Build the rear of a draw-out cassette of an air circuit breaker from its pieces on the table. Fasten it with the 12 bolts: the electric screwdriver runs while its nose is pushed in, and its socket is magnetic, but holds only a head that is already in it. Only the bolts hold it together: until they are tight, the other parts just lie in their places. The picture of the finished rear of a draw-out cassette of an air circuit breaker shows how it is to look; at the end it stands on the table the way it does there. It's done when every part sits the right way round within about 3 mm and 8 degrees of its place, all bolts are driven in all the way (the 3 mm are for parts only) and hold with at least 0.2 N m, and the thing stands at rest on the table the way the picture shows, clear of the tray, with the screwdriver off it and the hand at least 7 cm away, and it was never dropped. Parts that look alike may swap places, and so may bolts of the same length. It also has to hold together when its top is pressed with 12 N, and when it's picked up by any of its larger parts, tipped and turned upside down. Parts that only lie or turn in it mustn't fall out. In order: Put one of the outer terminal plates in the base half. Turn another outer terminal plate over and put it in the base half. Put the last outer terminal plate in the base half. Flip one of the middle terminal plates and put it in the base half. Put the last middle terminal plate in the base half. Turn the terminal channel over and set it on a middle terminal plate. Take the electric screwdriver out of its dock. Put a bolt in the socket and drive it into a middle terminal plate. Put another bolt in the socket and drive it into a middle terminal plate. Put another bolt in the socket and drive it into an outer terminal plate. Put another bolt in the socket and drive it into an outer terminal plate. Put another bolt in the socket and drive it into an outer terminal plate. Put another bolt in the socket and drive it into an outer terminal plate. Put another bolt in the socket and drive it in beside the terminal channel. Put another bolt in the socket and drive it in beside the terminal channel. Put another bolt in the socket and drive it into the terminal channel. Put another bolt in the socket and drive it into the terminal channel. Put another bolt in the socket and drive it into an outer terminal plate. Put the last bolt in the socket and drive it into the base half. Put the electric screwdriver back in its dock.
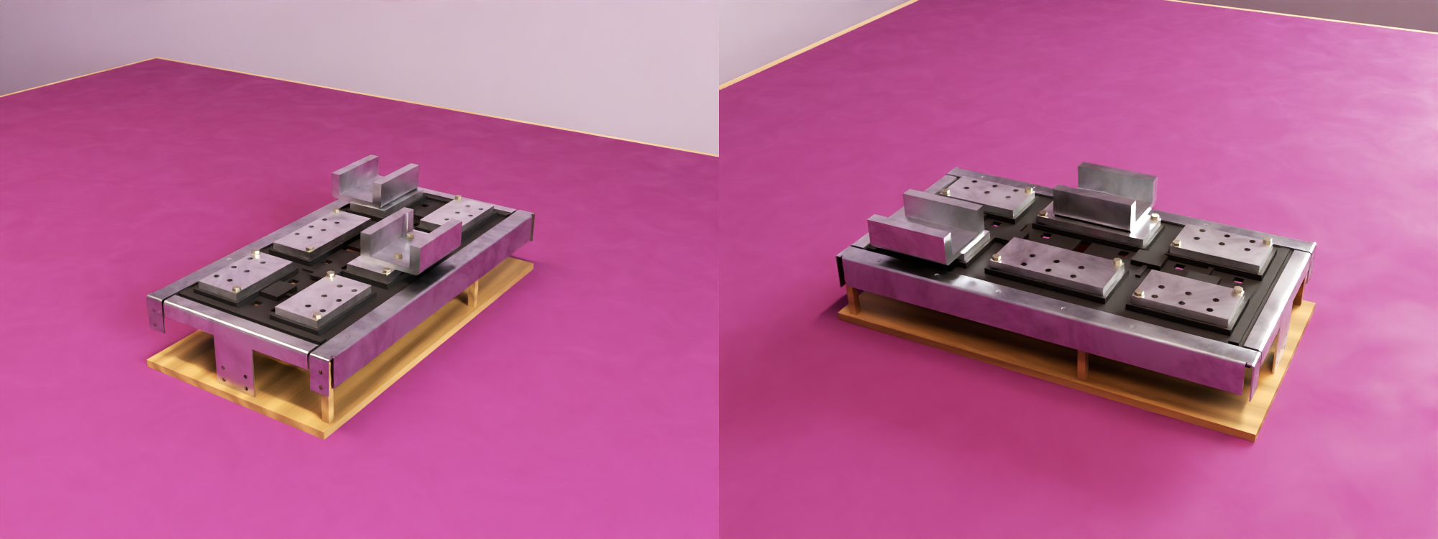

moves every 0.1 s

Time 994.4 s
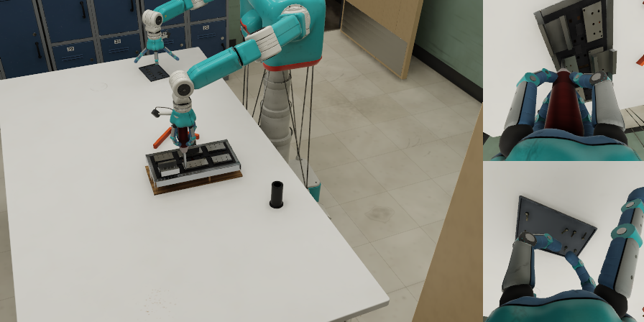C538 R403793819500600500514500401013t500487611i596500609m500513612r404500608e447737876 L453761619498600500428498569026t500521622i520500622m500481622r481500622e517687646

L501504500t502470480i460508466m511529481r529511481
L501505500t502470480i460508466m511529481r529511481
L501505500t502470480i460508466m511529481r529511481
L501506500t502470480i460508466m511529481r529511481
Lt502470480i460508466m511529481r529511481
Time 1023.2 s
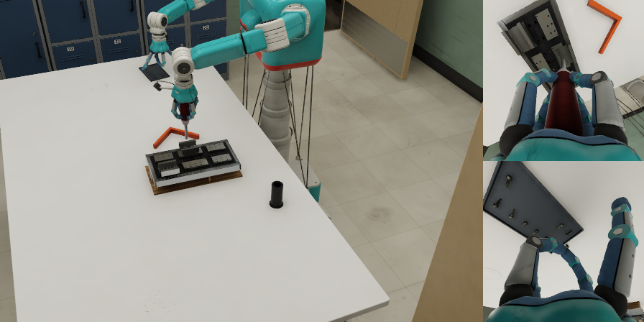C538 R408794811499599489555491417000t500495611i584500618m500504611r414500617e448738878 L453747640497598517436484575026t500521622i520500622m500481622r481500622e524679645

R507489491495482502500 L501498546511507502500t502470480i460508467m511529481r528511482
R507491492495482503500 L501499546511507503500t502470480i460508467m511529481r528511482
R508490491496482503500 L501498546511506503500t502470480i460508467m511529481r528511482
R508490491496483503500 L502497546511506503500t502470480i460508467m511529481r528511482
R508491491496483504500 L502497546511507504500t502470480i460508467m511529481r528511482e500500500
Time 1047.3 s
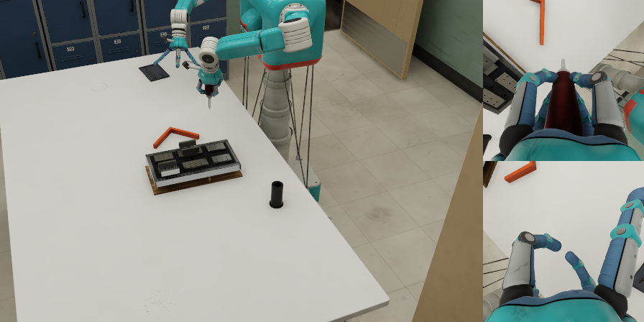C538 R431775774496582443493557582013t500486611i596500609m500513611r408500612e445734876 L473747677495592539448465577026t500521622i520500622m500481622r481500622e543677641

R480501522509537476500 L520498458487492496500t502470480i460508467m511529481r529511481
R479500523509538478500r498500498 L521498459487492496500t502470480i460508467m511529481r529511481
R478501523509539480500r498500498 L520498458487493497500t502470480i460508467m511529481r529511481
R479504523509540481500r498500498 L519498458487493498500t502470480i460508467m511529481r529511481
R479506523509541482500 L518499461488492498500t502470480i460508467m511529481r529511481
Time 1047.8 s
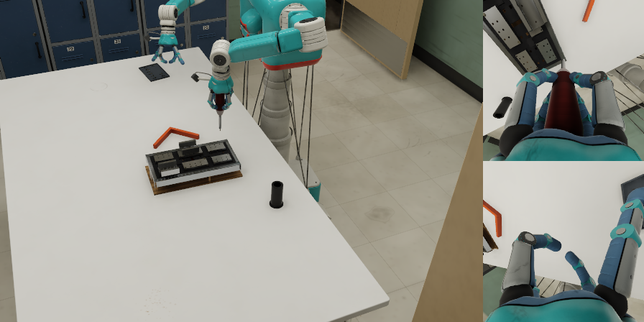C538 R419777787497592460570531565013t500486611i596500609m500513611r410500614e445733877 L483748653497599515435487574026t500521622i520500622m500481622r481500622e555676641

R479508523509542483500 L517501466489493498500t502470480i460508467m511529481r529511481
R478511523509544485500r496500497 L514505473491495499500t502470480i460508467m511529481r529511481
R477513524510546487500 L509508480494496500500t502470480i460508467m511529481r529511481
R477513525510547488500 L505511489497498500500t502470480i460508467m511529481r529511481
R477513525510547490500r497500497 L502511496t502470480i460508467m511529481r529511481
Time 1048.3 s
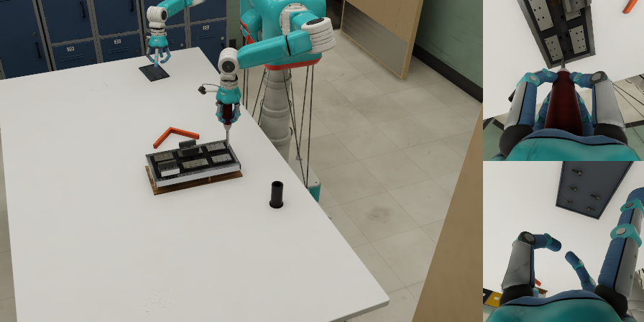C538 R407785800498598479600500491013t500486611i596500609m500513611r407500612e444733875 L489753639497600501428497569026t500521622i520500622m500481622r481500622e560677642

R477513525510547492500r497500497 L501508500t502470480i460508467m511529481r529511481
R477513525510546494500r497500497 L501505501t502470480i460508467m511529481r529511481
R480511522509542496500 Lt502470480i460508467m511529481r529511481
R484508517508535497500r497500497 Lt502470480i460508467m511529481r529511481
R489505512506524498500r497500497 Lt502470480i460508467m511529481r529511481
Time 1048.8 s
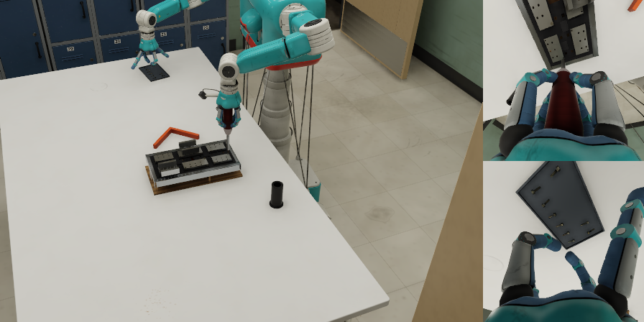C538 R395792813500600497562497421013t500486611i596500609m500513611r407500612e443734869 L489756639498600501428498569026t500521622i520500622m500481622r481500622e559678641

R494502507503514500500 Lt502470480i460508467m511529481r529511481
R497500504502507501500 Lt502470480i460508467m511529481r529511481
Lt502470480i460508467m511529481r529511481
R501498500500500500500 Lt502470480i460508467m511529481r529511481
Lt502470480i460508467m511529481r529511481
Lt502470480i460508467m511529480r529511481
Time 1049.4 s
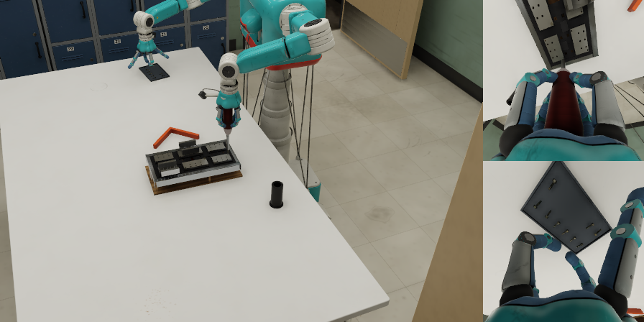C538 R394793815500600500550500414013t500486611i596500609m500513611r408500612e443734868 L489756639498600501428498569026t500521622i520500622m500481622r481500622e559678641

Lt502470480i460508467m511529480r529511481
Lt502470480i460508467m511529481r529511481
Lt502470480i460508467m511529481r529511481
Lt502470480i460508467m511529481r529511481
Lt502470480i460508467m511529481r529511481
Lt502470480i460508467m511529480r529511481
Lt502470480i460508467m511529480r529511481
Lt502470480i460508467m511529481r529511481
Lt502470480i460508467m511529481r529511481
Lt502470480i460508467m511529481r529511481
Lt502470481i460508467m511529481r529511481
Lt502470481i460508467m511529481r529511481
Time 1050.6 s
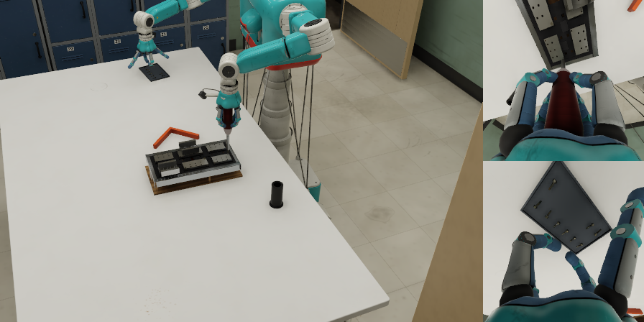C538 R394793815500600500550500414013t500486611i596500609m500513611r408500612e443734868 L489756639498600501428498569026t500521622i520500622m500481622r481500622e559678641

Lt502470480i460508467m511529481r529511481
Lt502470480i460508467m511529481r529511481
Lt502470480i460508467m511529481r529511481
Lt502470480i460508467m511529481r529511481
Lt502470480i460508467m511529481r529511481
Lt502470480i460508467m511529481r529511481
Lt502470480i460508467m511529481r529511481
Lt502470480i460508467m511529481r529511481
Lt502470480i460508467m511529481r529511481
Lt502470480i460508467m511529481r529511481
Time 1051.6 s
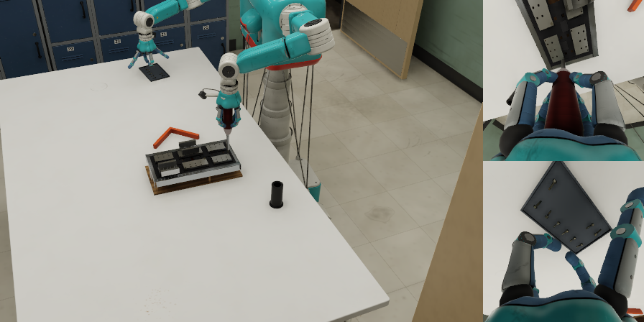C538 R394793815500600500550500414013t500486611i596500609m500513611r408500612e443734868 L489756639498600501428498569026t500521622i520500622m500481622r481500622e559678641

Lt502470480i460508467m511529481r529511481
Lt502470480i460508467m511529481r529511481
Lt502470480i460508467m511529481r529511481
Lt502470480i460508467m511529481r529511481
Lt502470480i460508467m511529481r529511481
Lt502470480i460508467m511529481r529511481
Lt502470480i460508467m511529481r529511481
Lt502470480i460508467m511529481r529511481
Lt502470480i460508467m511529481r529511481
Lt502470480i460508467m511529481r529511481
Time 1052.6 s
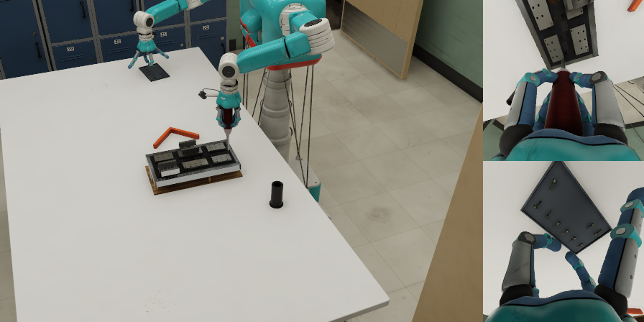C538 R394793815500600500550500414013t500486611i596500609m500513611r408500612e443734868 L489756639498600501428498569026t500521622i520500622m500481622r481500622e559678641

Lt502470480i460508467m511529481r529511481
Lt502470480i460508467m511529481r529511481
Lt502470480i460508467m511529481r529511481
Lt502470480i460508467m511529481r529511481
Lt502470480i460508467m511529481r529511481
Lt502470480i460508467m511529481r529511481
Lt502470480i460508467m511529481r529511481
Lt502470480i460508467m511529481r529511481
Lt502470480i460508467m511529481r529511481
Lt502470480i460508467m511529481r529511481
Lt502470480i460508467m511529481r529511481
Lt502470480i460508467m511529481r529511481
Lt502470480i460508467m511529481r529511481
Lt502470480i460508467m511529481r529511481
Lt502470480i460508467m511529481r529511481
Lt502470480i460508467m511529481r529511481
Lt502470480i460508467m511529481r529511481
Lt502470480i460508467m511529481r529511481
Lt502470480i460508467m511529481r529511481
Lt502470480i460508467m511529481r529511481
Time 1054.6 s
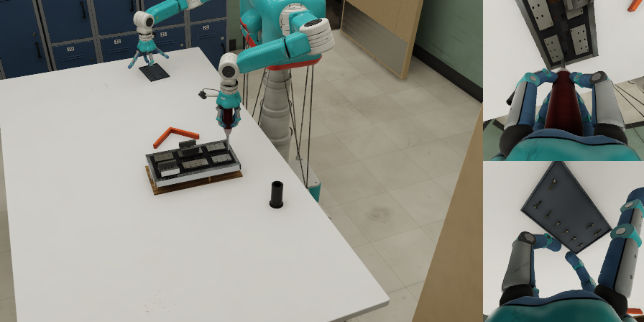C538 R394793815500600500550500414013t500486611i596500609m500513611r408500612e443734868 L489756639498600501428498569026t500521622i520500622m500481622r481500622e559678641

Lt502470480i460508467m511529481r529511481
Lt502470480i460508467m511529481r529511481
Lt502470480i460508467m511529481r529511481
Lt502470480i460508467m511529481r529511481
Lt502470480i460508467m511529481r529511481
Lt502470480i460508467m511529481r529511481
Lt502470480i460508467m511529481r529511481
Lt502470480i460508467m511529481r529511481
L500499500t502470480i460508467m511529481r529511481
L501500500t502470480i460508467m511529481r529511481
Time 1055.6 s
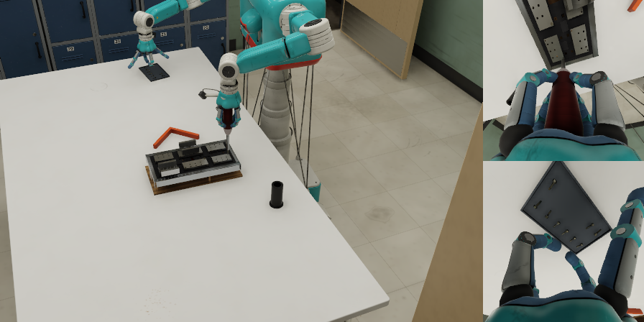C538 R394793815500600500550500414013t500486611i596500609m500513611r408500612e443734868 L489757639498600501428498569026t500521622i520500622m500481622r481500622e559678641

L501501500t502470480i460508467m511529481r529511481
L501501501t502470480i460508467m511529481r529511481
L501501501t502470480i460508467m511529481r529511481
L501500501t502470480i460508467m511529481r529511481
L501500500t502470480i460508467m511529481r529511481
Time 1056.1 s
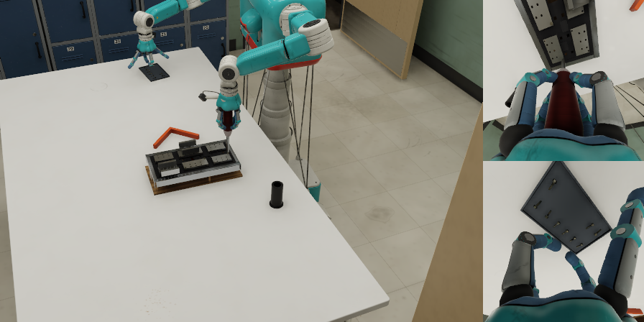C538 R394793815500600500550500414013t500486611i596500609m500513611r408500612e443734868 L489759639498600501428498569026t500521622i520500622m500481622r481500622e558678641

L501500500t502470480i460508467m511529481r529511481
L501500500t502470480i460508467m511529481r529511481
L501500501t502470480i460508467m511529481r529511481
L501501501t502470480i460508467m511529481r529511481
L501501501t502470480i460508467m511529481r529511481
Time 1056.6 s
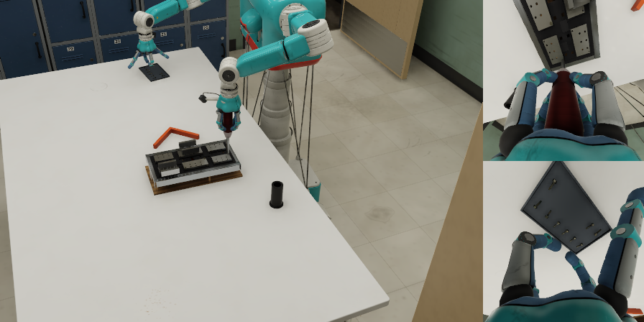C538 R394793815500600500550500414013t500486611i596500609m500513611r408500612e443734868 L489760639497600501428498569026t500521622i520500622m500481622r481500622e558679641

L501498500t502470480i460508467m511529481r529511481
Lt502470480i460508467m511529481r529511481
Lt502470480i460508467m511529481r529511481
Lt502470480i460508467m511529481r529511481
Lt502470480i460508467m511529481r529511481
Lt502470480i460508467m511529481r529511481
Lt502470480i460508467m511529481r529511481
Lt502470480i460508467m511529481r529511481
Lt502470480i460508467m511529481r529511481
Lt502470480i460508467m511529481r529511481
L501501501t502470480i460508467m511529481r529511481
L501503501t502470480i460508467m511529481r529511481
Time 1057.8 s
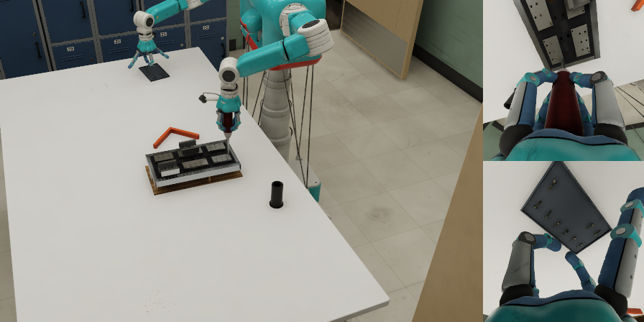C538 R394793815500600500550500414013t500486611i596500609m500513611r408500612e443734868 L489760639497600501428498569026t500521622i520500622m500481622r481500622e558679641

L501503500t502470480i460508467m511529481r529511481
L501503500t502470480i460508467m511529481r529511481
Lt502470480i460508467m511529481r529511481
Lt502470480i460508467m511529481r529511481
Lt502470480i460508467m511529481r529511481
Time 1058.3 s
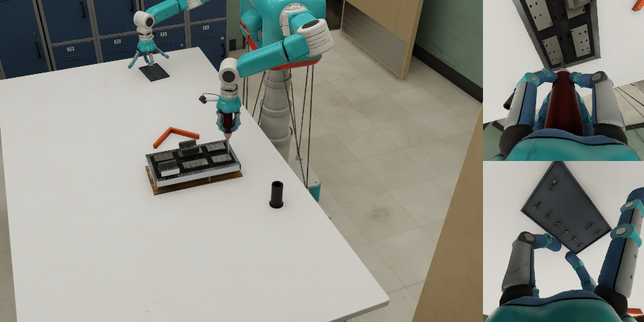C538 R394793815500600500550500414013t500486611i596500609m500513611r408500612e443734868 L489761639497600501428498569026t500521622i520500622m500481622r481500622e557679641

Lt502470480i460508467m511529481r529511481
L501502500t502470480i460508467m511529481r529511481
L501503500t502470480i460508467m511529481r529511481
L501504500t502470480i460508467m511529481r529511481
L501504500t502470480i460508467m511529481r529511481
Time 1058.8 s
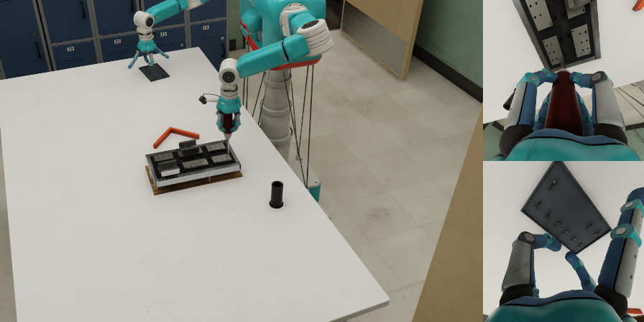C538 R394793815500600500550500414013t500486611i596500609m500513611r408500612e443734868 L489761639497600501428498569026t500521622i520500622m500481622r481500622e557679641

L501504500t502470480i460508467m511529481r529511481
L501504500t502470480i460508467m511529481r529511481
L501505500t502470480i460508467m511529481r529511481
Lt502470480i460508467m511529481r529511481
Lt502470480i460508467m511529481r529511481
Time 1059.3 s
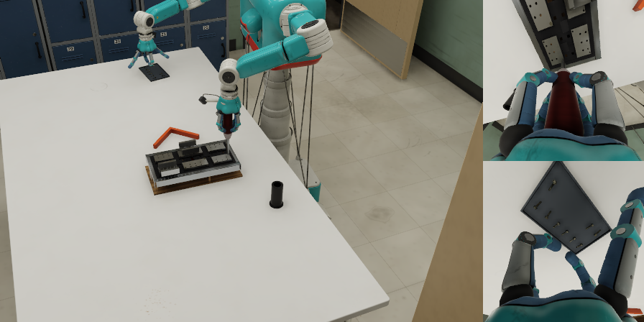C538 R394793815500600500550500414013t500486611i596500609m500513611r408500612e443734868 L489762639497600501428498569026t500521622i520500622m500481622r481500622e557679641

Lt502470480i460508467m511529481r529511481
Lt502470480i460508467m511529481r529511481
Lt502470480i460508467m511529481r529511481
Lt502470480i460508467m511529481r529511481
L501505500t502470480i460508467m511529481r529511481
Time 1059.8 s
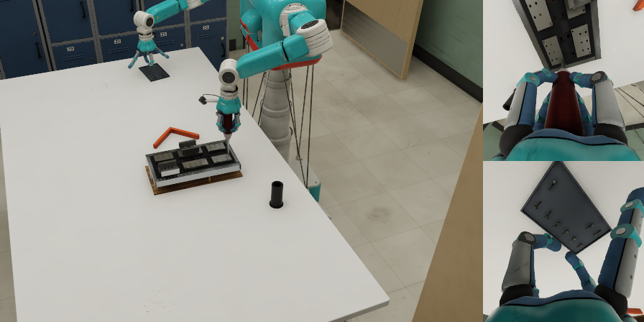C538 R394793815500600500550500414013t500486611i596500609m500513611r408500612e443734868 L489762639497600501428498569026t500521622i520500622m500481622r481500622e557679641

Lt502470480i460508467m511529481r529511481
Lt502470480i460508467m511529481r529511481
Lt502470480i460508467m511529481r529511481
Lt502470480i460508467m511529481r529511481
Lt502470480i460508467m511529481r529511481
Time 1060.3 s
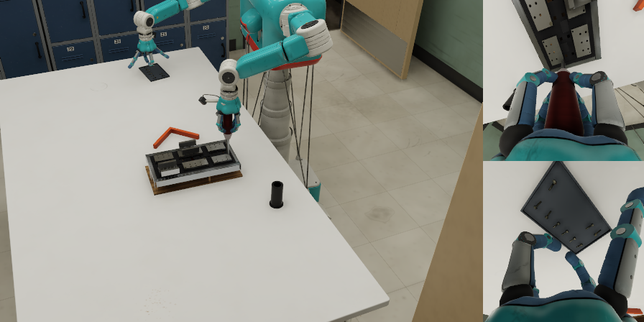C538 R394793815500600500550500414013t500486611i596500609m500513611r408500612e443734868 L489762639497600501428498569026t500521622i520500622m500481622r481500622e557679641

L501505500t502470480i460508467m511529481r529511481
Lt502470480i460508467m511529481r529511481
Lt502470480i460508467m511529481r529511481
Lt502470480i460508467m511529481r529511481
Lt502470480i460508467m511529481r529511481
